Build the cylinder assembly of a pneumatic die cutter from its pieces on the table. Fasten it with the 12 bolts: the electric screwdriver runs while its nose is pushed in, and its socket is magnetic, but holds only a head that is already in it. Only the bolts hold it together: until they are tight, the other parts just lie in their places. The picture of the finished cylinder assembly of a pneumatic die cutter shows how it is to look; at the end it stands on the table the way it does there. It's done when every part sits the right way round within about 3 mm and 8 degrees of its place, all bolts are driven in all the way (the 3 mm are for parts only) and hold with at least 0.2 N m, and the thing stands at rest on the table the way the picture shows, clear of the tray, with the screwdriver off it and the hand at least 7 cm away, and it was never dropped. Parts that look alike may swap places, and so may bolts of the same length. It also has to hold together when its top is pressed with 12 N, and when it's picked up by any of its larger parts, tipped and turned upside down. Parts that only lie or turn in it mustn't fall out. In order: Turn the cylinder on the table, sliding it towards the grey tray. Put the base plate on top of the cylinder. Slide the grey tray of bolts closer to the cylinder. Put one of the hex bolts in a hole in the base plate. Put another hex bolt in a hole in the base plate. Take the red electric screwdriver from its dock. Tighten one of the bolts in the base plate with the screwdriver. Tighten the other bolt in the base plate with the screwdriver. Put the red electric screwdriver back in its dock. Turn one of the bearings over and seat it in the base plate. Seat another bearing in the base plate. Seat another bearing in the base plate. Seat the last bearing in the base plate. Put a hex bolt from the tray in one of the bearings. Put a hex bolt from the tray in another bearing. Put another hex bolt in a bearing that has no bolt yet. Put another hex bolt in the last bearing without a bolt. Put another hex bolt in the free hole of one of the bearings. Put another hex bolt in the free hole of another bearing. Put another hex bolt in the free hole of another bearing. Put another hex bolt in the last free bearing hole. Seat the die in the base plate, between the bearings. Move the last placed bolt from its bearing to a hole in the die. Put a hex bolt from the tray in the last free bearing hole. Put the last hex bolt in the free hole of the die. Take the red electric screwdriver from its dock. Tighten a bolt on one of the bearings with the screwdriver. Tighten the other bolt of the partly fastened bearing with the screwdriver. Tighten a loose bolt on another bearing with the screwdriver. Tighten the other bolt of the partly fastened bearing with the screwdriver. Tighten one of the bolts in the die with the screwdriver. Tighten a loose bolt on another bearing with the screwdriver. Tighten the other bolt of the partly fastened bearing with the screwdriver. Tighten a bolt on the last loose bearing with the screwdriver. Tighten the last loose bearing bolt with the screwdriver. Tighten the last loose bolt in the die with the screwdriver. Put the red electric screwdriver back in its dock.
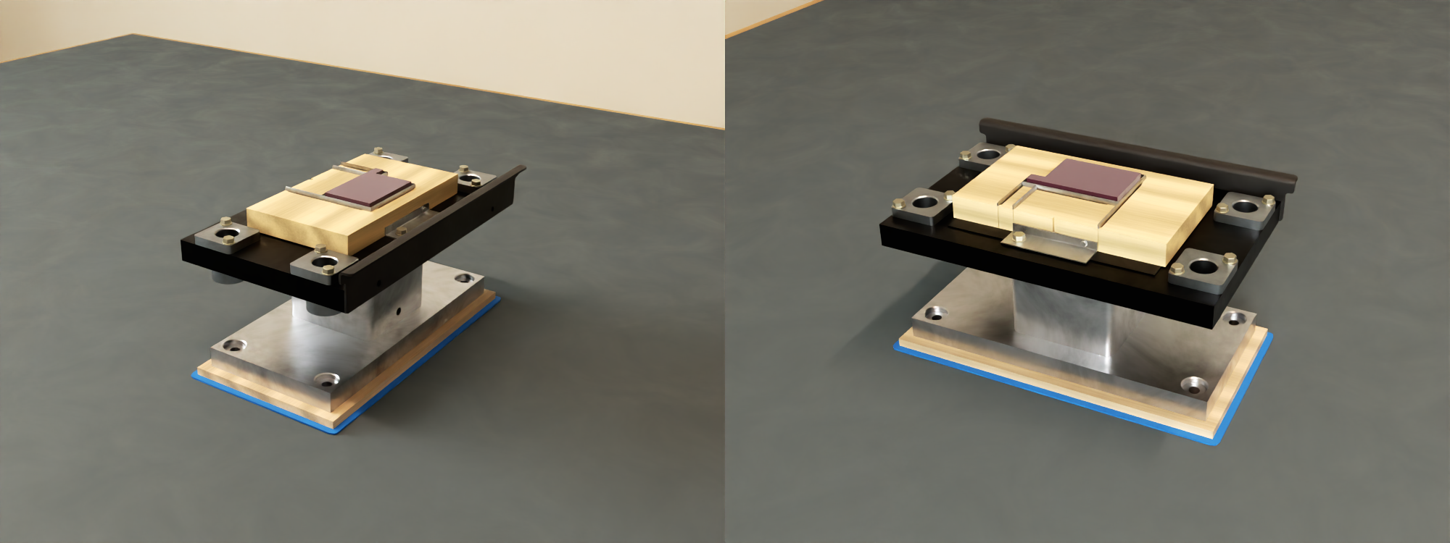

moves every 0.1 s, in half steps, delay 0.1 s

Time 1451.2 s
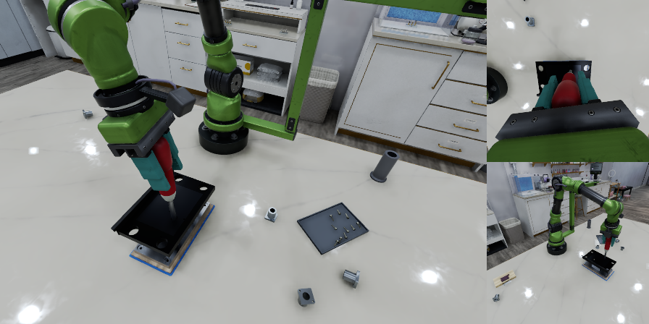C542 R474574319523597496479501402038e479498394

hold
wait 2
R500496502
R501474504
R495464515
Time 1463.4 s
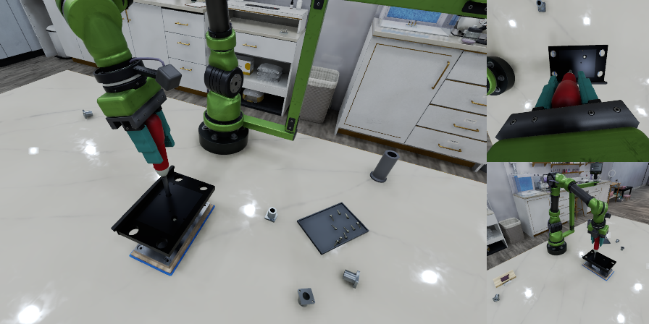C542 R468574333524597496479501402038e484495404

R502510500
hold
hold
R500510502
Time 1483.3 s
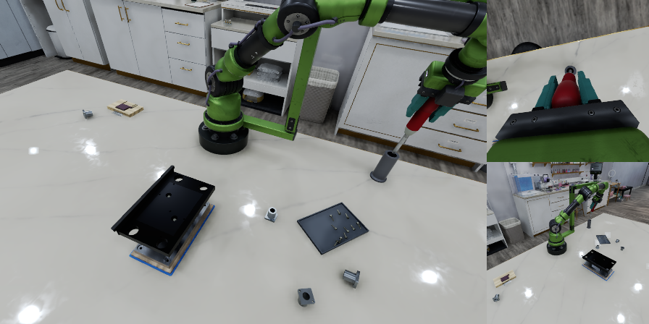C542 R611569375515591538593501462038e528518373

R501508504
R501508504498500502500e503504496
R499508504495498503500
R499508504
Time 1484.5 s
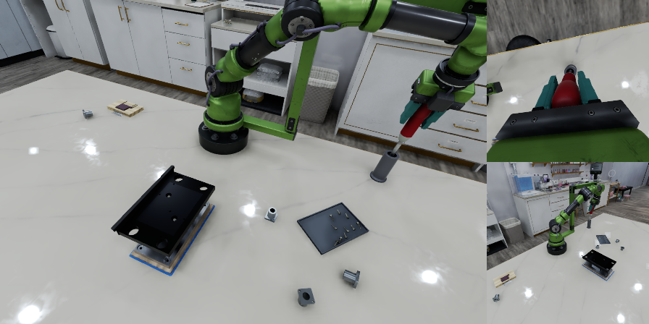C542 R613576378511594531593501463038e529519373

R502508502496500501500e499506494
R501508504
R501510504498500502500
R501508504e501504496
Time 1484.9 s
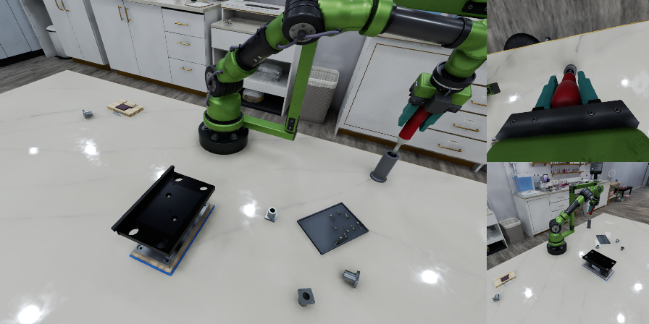C542 R613578379511595529593501463038e530521372

R501508504496500501500
R499506504494500501500
R501506504494500501500
R501506504495500503500e506504499
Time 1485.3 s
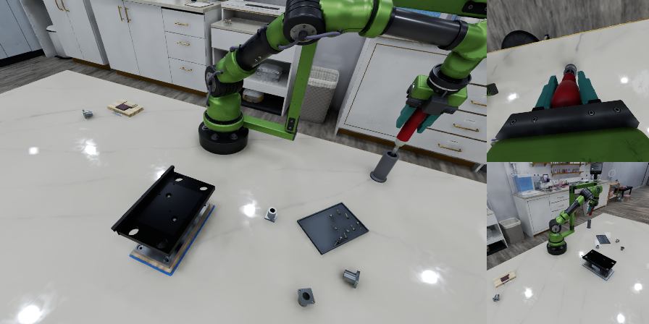C542 R613580380510596526593500463038e530521372

R501508504495500503500
R500508502
R500510502e499506492
hold
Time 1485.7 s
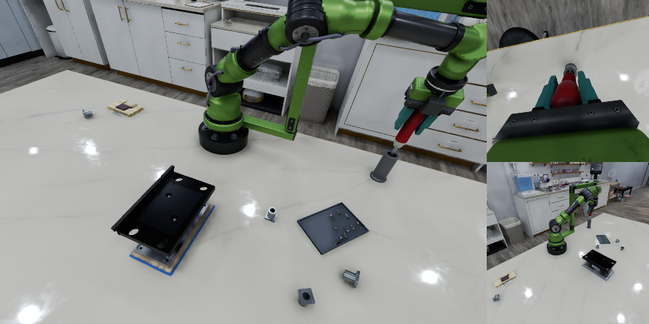C542 R613582380509597523593501462038e531522372

hold
R500498500498500500500
hold
hold
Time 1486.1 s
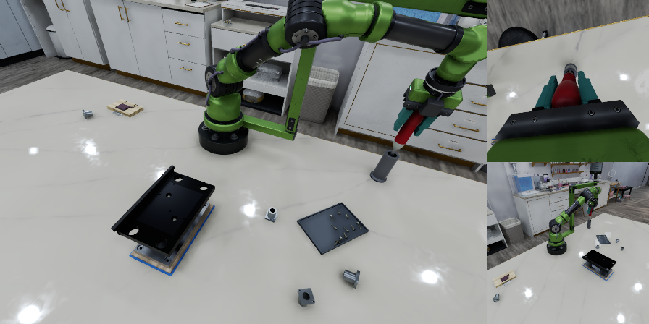C542 R613583381509597523593501462038e531522371

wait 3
R500500500
R500512500
R500528500
R500532500
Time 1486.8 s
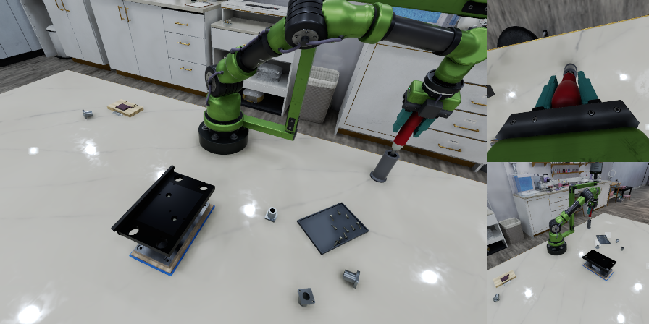C542 R613585381509597523593500463038e531523371

R500526500
R500518500
R502512500
R502506500
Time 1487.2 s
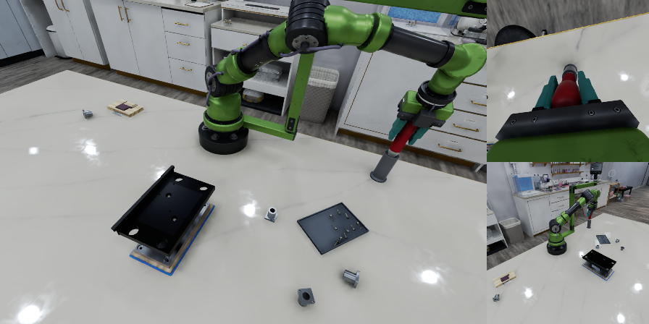C542 R613590381509597523593501462038e531524370

hold
R502500502
hold
R500500502
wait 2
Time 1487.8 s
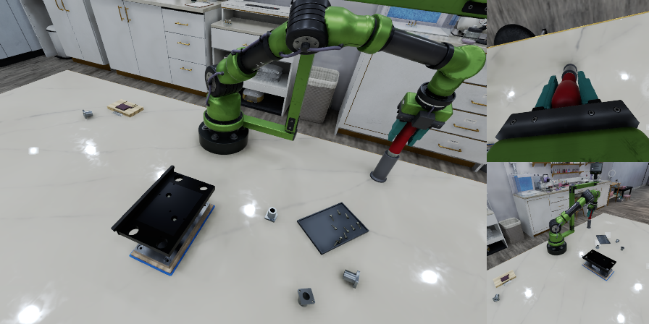C542 R613591380508597522593501462038e532525370

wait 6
R502500502502500500500
hold
hold
hold
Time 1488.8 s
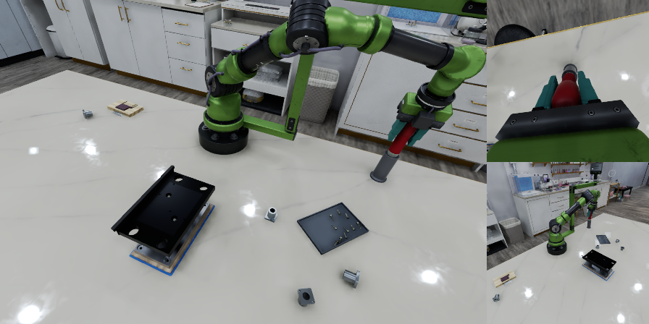C542 R613591380508597522593501462038e532525370

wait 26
R502500502502500498524
hold
hold
hold
R500502500500500500500
R498502498
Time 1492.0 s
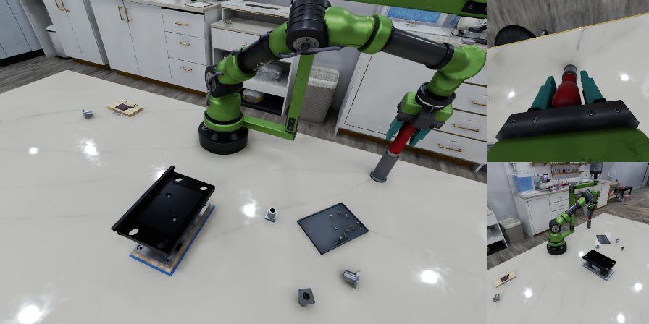C542 R614591381508597523593501462055e532525370

hold
hold
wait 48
R500498500
R496486489
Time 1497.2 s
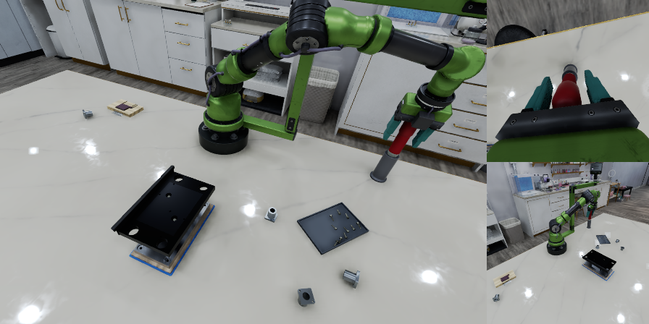C542 R613591381508597523593501462062e532525370

R490472474
R479470446e478496486
R467476419
R462482402
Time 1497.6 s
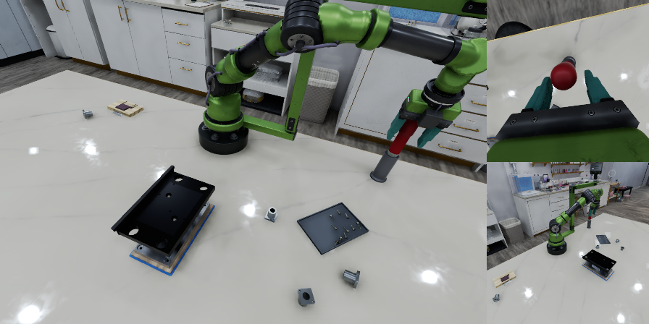C542 R610586372508597523593501462062e529524369

R458486400502500502500
R444502411507500505500
R427522429515500509484e462518463
R418536443519500509500
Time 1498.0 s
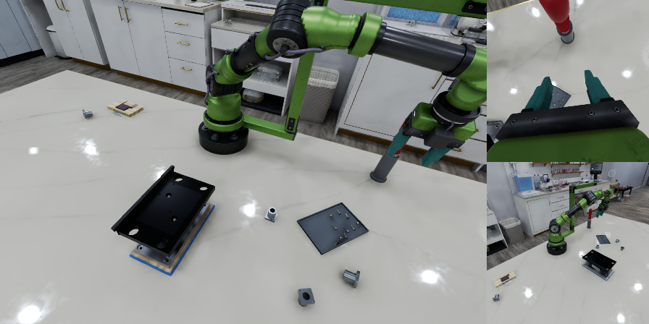C542 R599585352506596526593504462062e523525363

R415544453521500508500
R412542459521502506500
R409538462524502502500
R409536464525502498500
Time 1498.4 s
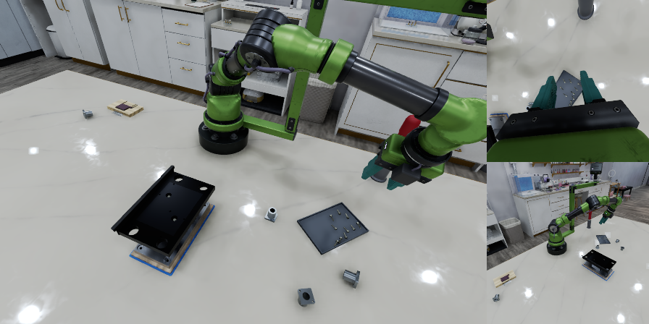C542 R580594342502591542592515463046e513529355

R410536466525502496500e437530467
R410538470526502492500
R409538474524504490500
R407536476523504486500
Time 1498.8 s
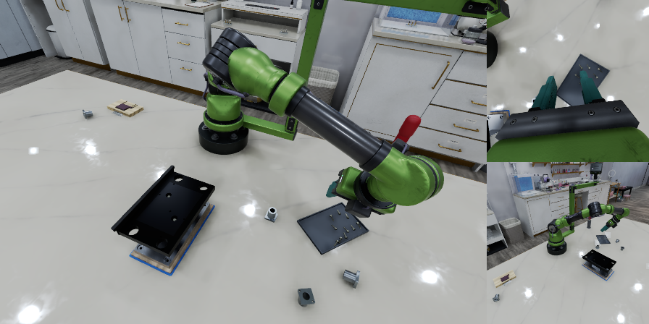C542 R560602335508581558592517464046e498535348

R409532476523504484500
R408530480521506481500
R407530486520508479500e418538494
R412530493518508479500
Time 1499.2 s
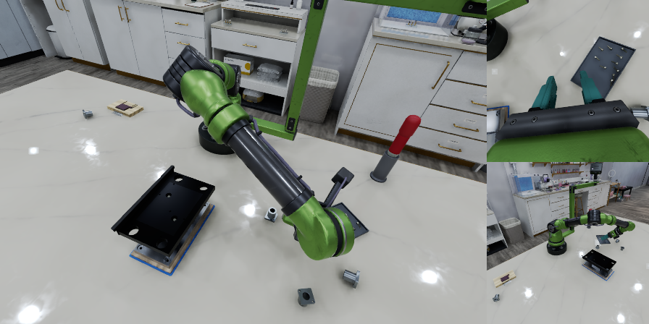C542 R540609330521568570592510463046e483541345

R421526497516506478500
R444520496511506484500
R464514498506504491500
R480508499503502494500
